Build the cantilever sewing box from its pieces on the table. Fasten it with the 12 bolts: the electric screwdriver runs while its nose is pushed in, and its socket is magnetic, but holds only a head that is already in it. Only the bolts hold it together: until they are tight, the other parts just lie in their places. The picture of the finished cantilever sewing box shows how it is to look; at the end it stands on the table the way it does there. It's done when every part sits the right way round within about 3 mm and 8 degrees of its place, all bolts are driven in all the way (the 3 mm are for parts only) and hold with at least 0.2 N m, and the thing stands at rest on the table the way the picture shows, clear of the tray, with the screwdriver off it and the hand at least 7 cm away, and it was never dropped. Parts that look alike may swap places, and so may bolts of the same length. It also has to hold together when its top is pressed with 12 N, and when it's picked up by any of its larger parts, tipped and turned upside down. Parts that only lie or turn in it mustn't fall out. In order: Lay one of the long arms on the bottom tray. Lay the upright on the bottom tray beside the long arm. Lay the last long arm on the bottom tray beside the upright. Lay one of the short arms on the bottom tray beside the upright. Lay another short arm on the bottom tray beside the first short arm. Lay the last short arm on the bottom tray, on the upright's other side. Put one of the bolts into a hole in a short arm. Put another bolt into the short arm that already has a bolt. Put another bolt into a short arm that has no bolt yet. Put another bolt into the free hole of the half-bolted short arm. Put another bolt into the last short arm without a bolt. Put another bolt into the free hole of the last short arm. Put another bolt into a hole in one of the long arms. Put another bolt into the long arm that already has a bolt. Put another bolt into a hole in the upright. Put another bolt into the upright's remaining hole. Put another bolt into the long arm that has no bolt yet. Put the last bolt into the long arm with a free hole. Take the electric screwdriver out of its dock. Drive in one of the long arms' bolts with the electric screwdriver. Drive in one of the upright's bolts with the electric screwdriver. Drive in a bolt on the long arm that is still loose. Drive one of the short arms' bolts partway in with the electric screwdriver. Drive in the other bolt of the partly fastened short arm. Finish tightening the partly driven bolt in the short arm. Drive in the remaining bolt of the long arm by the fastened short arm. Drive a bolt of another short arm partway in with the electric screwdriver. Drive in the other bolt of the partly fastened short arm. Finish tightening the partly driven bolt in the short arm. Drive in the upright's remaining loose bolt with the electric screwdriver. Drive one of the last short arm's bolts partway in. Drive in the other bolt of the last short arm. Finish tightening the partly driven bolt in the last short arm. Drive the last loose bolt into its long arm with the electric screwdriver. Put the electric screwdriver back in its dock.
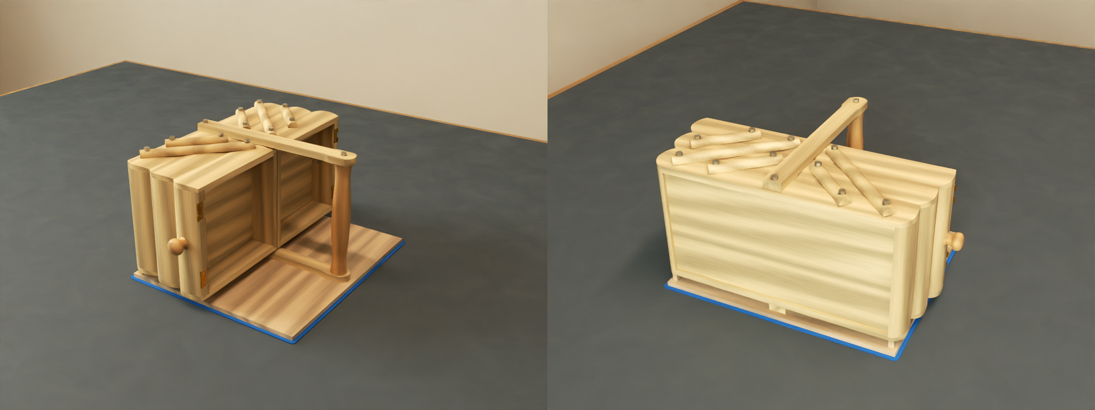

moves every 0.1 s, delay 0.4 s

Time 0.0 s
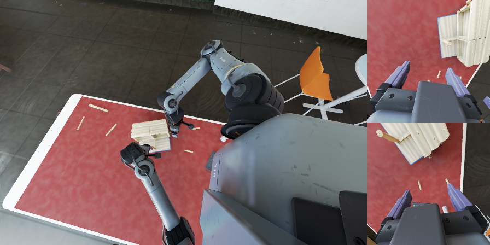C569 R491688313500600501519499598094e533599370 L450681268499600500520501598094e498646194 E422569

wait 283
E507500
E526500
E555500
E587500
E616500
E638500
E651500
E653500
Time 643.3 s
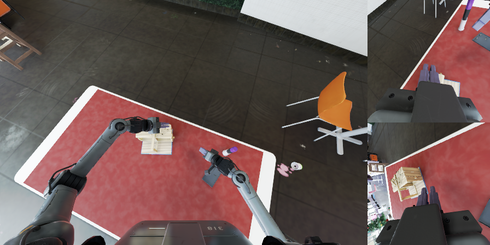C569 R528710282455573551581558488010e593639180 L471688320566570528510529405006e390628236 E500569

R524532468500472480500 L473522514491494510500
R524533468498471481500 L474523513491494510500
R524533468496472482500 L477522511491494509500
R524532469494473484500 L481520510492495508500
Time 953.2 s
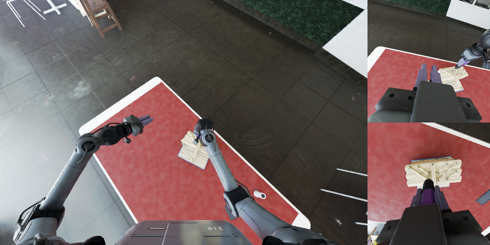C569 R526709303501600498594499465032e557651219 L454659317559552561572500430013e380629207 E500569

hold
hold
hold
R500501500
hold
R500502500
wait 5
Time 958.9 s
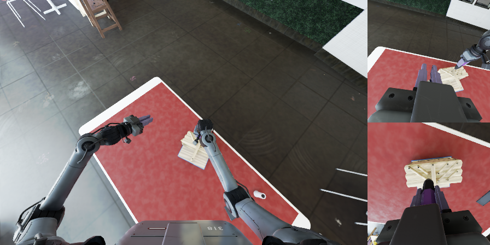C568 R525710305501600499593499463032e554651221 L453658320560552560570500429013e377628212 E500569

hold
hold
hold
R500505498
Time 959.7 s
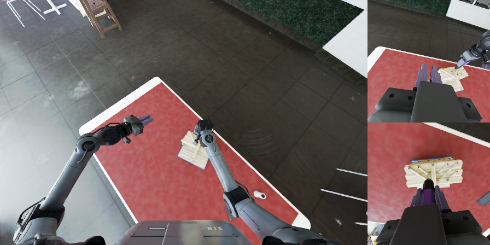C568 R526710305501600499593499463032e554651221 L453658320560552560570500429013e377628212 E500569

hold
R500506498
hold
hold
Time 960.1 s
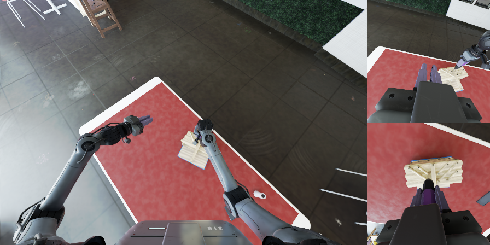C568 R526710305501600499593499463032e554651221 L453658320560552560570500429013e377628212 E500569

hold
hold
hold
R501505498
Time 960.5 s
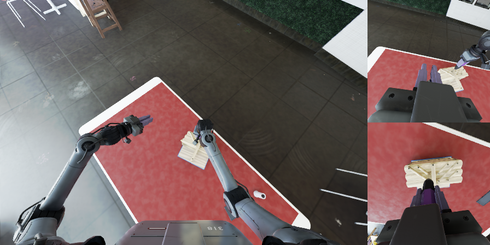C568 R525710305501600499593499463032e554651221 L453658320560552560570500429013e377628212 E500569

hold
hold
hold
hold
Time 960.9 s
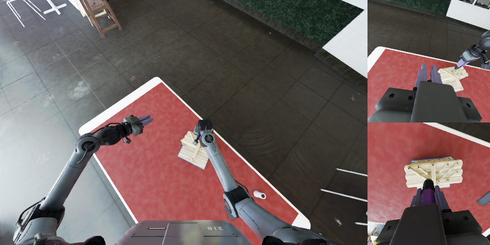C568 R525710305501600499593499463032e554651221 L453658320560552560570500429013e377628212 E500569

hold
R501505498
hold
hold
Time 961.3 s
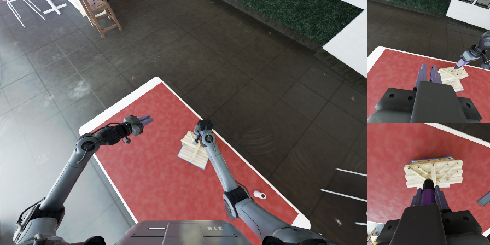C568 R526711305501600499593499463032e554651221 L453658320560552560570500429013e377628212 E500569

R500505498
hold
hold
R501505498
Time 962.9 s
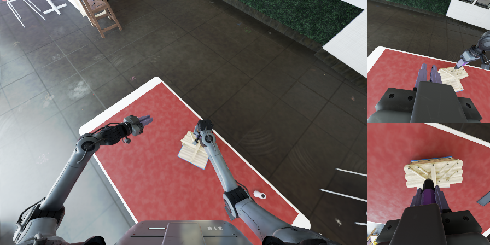C568 R526711305501600499593499464032e554651221 L453658320560552560570500429013e377628212 E500569

hold
hold
hold
R501502498
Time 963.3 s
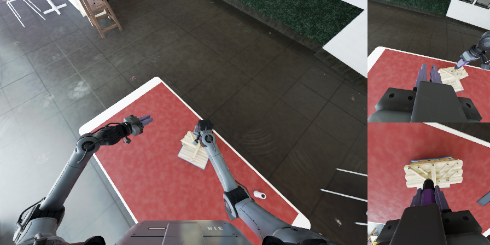C568 R525711305501600499593499464032e554651221 L453658320560552560570500429013e377628212 E500569

R500498500
R499494505
R496491511
R491489521
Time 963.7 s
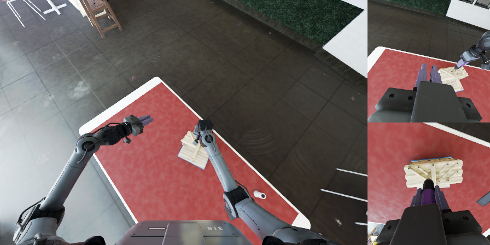C568 R525711305501600499593499464032e554651221 L453658320560552560570500429013e377628212 E500569

R488489528
R490497523500500501500
R494501519
R496502513
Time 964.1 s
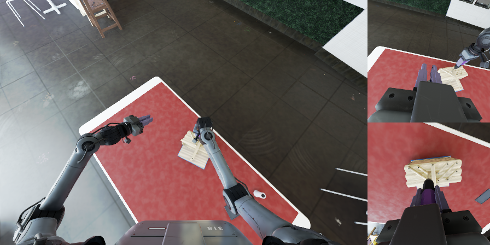C569 R525709306502600497594497465031e556651222 L454659316559552561572500430013e380629207 E500569

R498501506
hold
R500499501
hold
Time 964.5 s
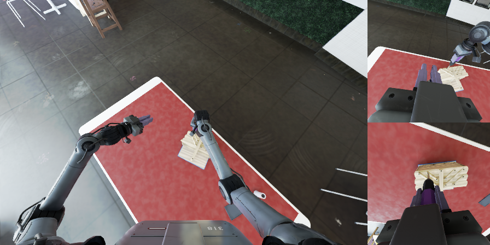C569 R521708315501600498594499465031e552648231 L454659317559552561572500430013e380629207 E500569

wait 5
R500497500
R500495500501500500500
R501496499
R501498499
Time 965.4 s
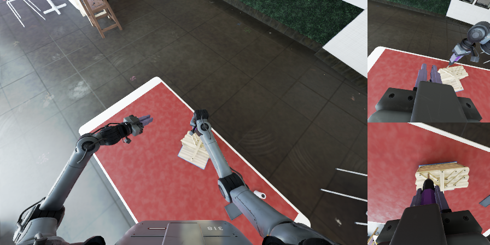C569 R521709316501600498594499465031e551648232 L454659317559552561572500430013e380629207 E500569

hold
hold
hold
hold
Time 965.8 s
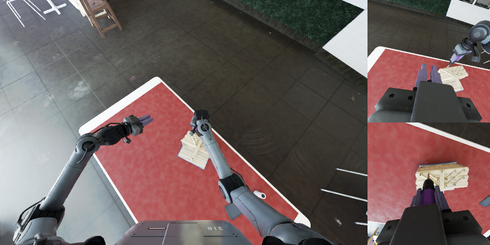C569 R521708316501600499594499465031e551648232 L454659317559552561572500430013e380629207 E500569

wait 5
R500500500
R500501500
R500502500
hold
R500501500
hold
R500500500
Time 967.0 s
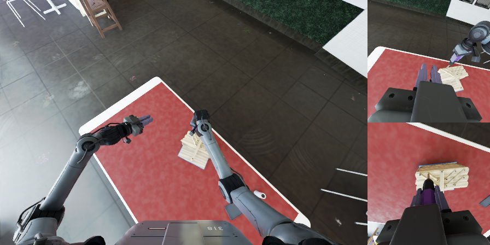C569 R521708316501600499594499465031e551648232 L454659317559552561572500430013e380629207 E500569

hold
R500500500
R500501500
hold
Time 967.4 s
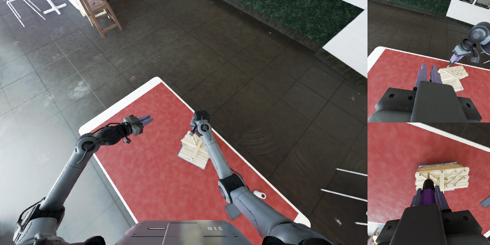C569 R521709316501600499594499465031e551648232 L454659317559552561572500430013e380629207 E500569

hold
R500501500
hold
R500500500
hold
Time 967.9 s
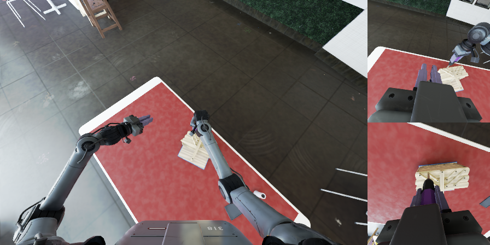C568 R521709318501600499593499463031e549647234 L453658320560552560570500429013e377628212 E500569

hold
hold
hold
hold
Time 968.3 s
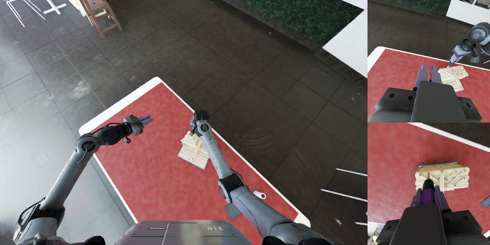C568 R521709318501600499593499463031e549647234 L453658320560552560570500429013e377628212 E500569

hold
hold
hold
hold
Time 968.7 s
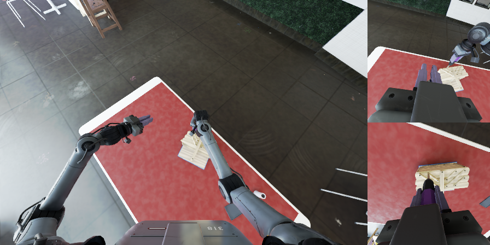C569 R521709316501600499594499465031e551648232 L454659317559552561572500430013e380629207 E500569

hold
hold
hold
R501501500
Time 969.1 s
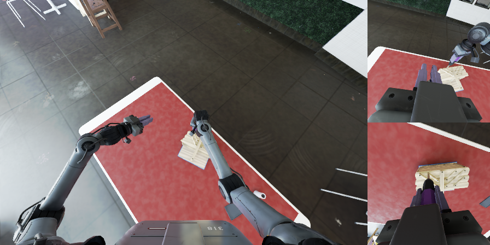C569 R521709316501600499594499465031e551648232 L454659317559552561572500430013e380629207 E500569

R501502500
R500503499
R500503499
hold
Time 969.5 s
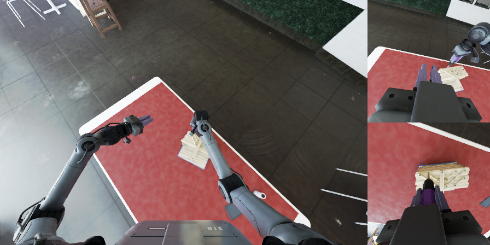C569 R521709316501600499594499465031e551648232 L454659317559552561572500430013e380629207 E500569

R501503499
hold
R500503498
hold
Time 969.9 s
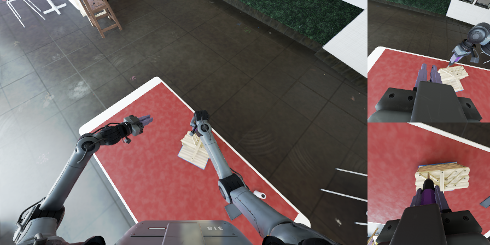C568 R521709318500600499593499463031e549647234 L453658320560552560570500429013e377628212 E500569

hold
R501502499
R500503499
hold
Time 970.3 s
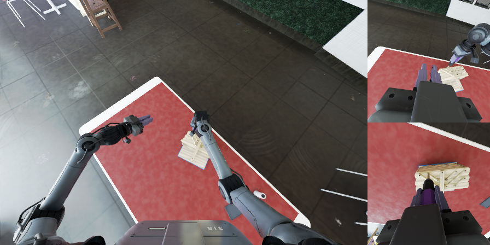C569 R521710315501600499594499465031e551648231 L454659317559552561572500430013e380629207 E500569

R500503499
hold
hold
R500503498
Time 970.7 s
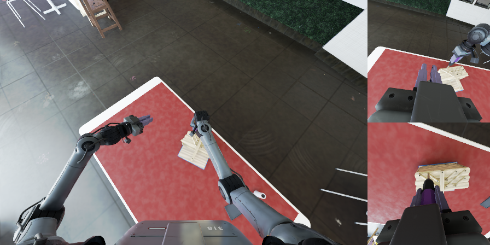C568 R521710318501600499593499463031e549647233 L453658320560552560570500429013e377628212 E500569

hold
R501503499
R501503499
hold
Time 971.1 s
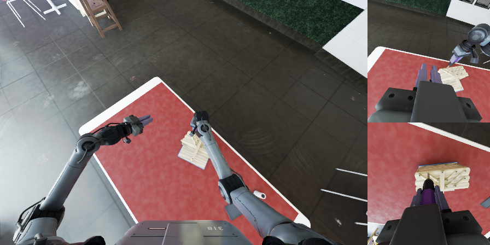C568 R521710318501600499593499463031e549647233 L453658320560552560570500429013e377628212 E500569

R500503498
hold
R500504499
hold
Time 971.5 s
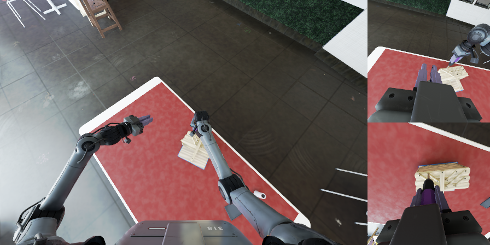C568 R521710318500600499593499463031e549647233 L453658320560552560570500429013e377628212 E500569

hold
R501502498
hold
hold
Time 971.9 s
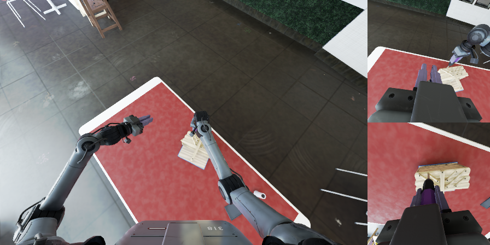C568 R521710318500600499593499463031e549647233 L453658320560552560570500429013e377628212 E500569

R500503499
hold
hold
hold
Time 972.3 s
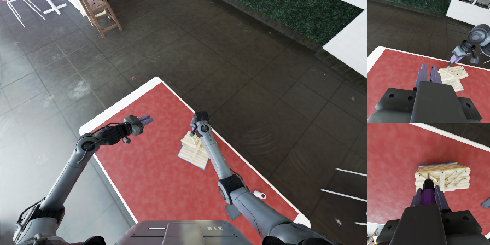C568 R521710318500600499593500463031e549647233 L453658320560552560570500429013e377628212 E500569

hold
hold
hold
hold
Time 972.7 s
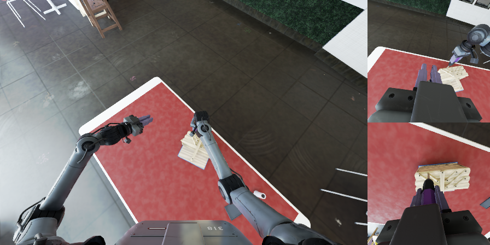C568 R521710318500600499593499464031e549647233 L453658320560552560570500429013e377628212 E500569

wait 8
R500500499
R499496501
R496490504
R491483507
R485479511
R482483511
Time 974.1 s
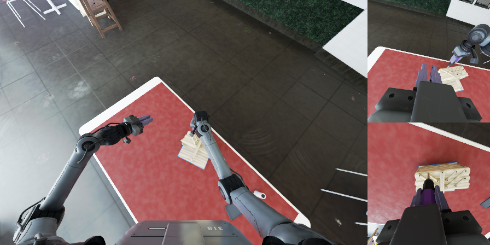C568 R521710318501600499593499463031e549647233 L453658320560552560570500429013e377628212 E500569

R483487510
R488491509
R494495506
R498498502
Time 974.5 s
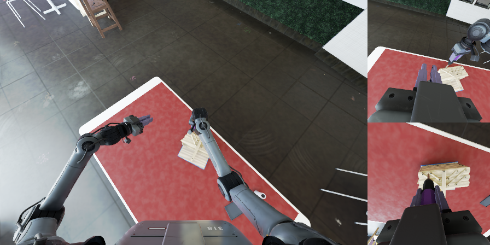C569 R518705318501600499594499465031e550647234 L454659317559552561572500430013e380629207 E500569

hold
hold
hold
hold
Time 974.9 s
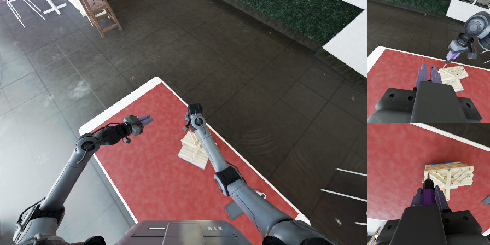C569 R512701321501600499594499465031e547644239 L454659317559552561572500430013e380629207 E500569

hold
R500499500
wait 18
R500500500500499500500
R500502499500497500500
R501505498500495500500
R501508498500494500500
R501509498500495500500
R500507498500497500500
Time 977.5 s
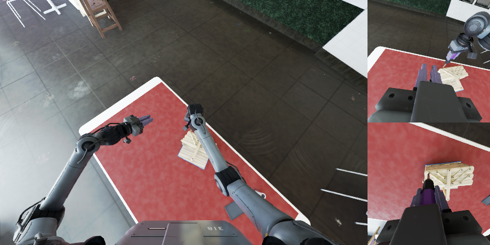C569 R512702321501600499594499466031e547644239 L454659317559552561572500430013e380629207 E500569

R500504499
hold
hold
R500499500
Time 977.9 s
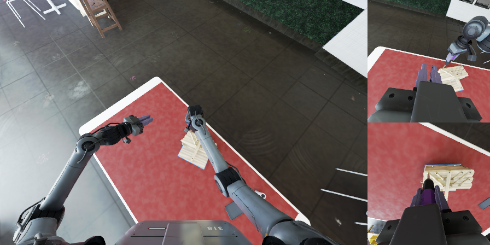C569 R513705320501600499596499473031e547645238 L454659317559552561572500430013e380629207 E500569

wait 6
R500501500
hold
R500500500
R500500501
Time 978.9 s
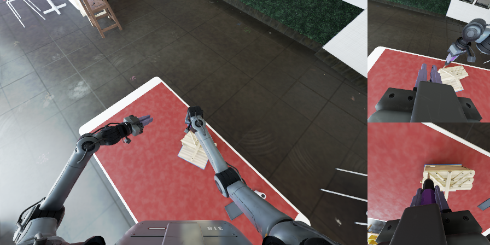C569 R513707320501600499597499474031e547645238 L454659317559552561572500430013e380629207 E500569

hold
R500500500
R500501500
hold
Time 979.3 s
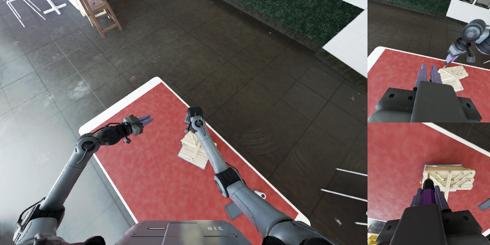C569 R513707320501600499597499474031e547645238 L454659317559552561572500430013e380629207 E500569

hold
R499500501
hold
R500500500
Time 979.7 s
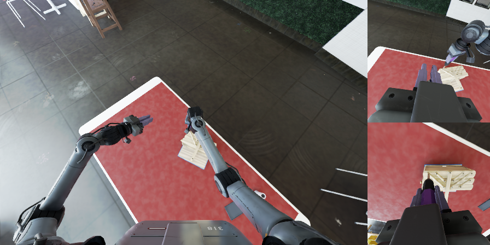C569 R513708320501600499597499474031e547645238 L454659317559552561572500430013e380629207 E500569

R501501500
R500502500
R500502500
R500502500
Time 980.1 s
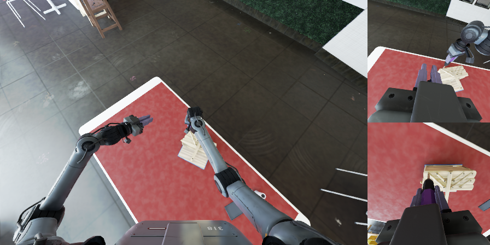C569 R512708320501600499597499474031e547645238 L454659317559552561572500430013e380629207 E500569

R500502500500500500500
hold
R500502499
hold
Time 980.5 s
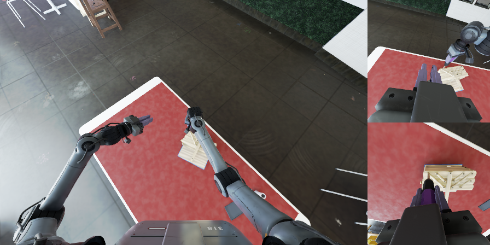C568 R512708323501600498596499472031e545644240 L453658320560552560570500429013e377628212 E500569

hold
hold
hold
hold
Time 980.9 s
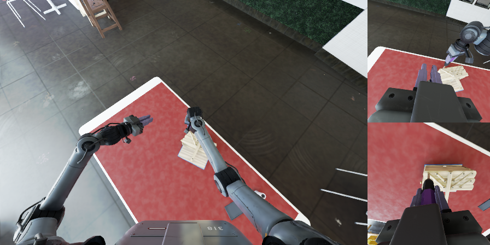C568 R512708323501600498596499472031e544644240 L453658320560552560570500429013e377628212 E500569

R500503499
R501504499
R501504498
hold
R501504498
R501504498
R501505498
hold
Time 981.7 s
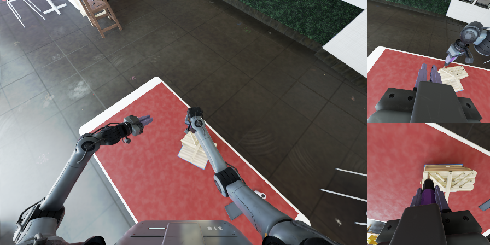C568 R512709323501600498596499472031e544644240 L453658320560552560570500429013e377628212 E500569

hold
R501504497
hold
R501505497
